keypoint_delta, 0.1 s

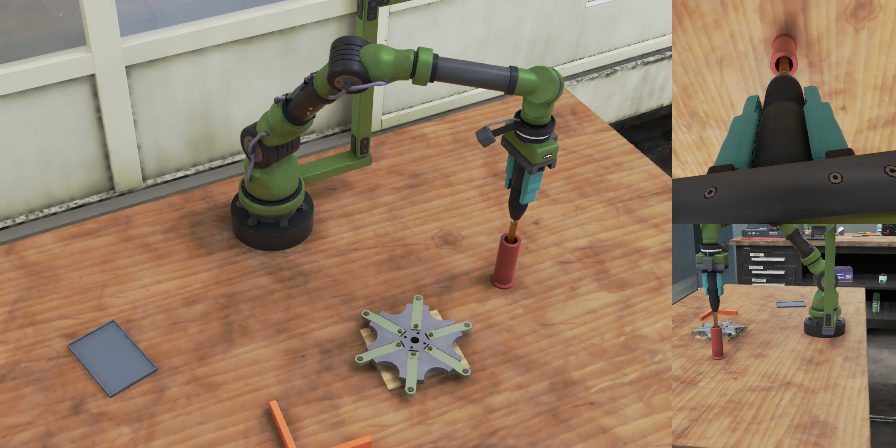R 355 1055 1246, 0 100 -1, -45 1 89, 36. Camera 1290, 2 68 74, 100 -3 0

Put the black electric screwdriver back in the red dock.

R500526500495499510504499491
